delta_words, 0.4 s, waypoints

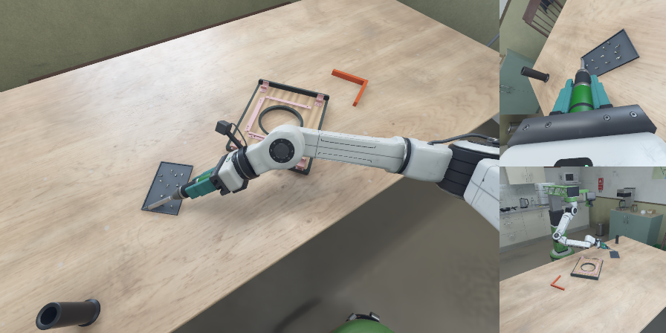R -123 462 221, -85 52 -14, 16 49 86, 31. Base. Head -31 59. Camera 550, 0 86 51, 100 0 0

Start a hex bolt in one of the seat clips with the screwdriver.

R right 1 down 2 near 3 tipright 1 close 30 B500500500
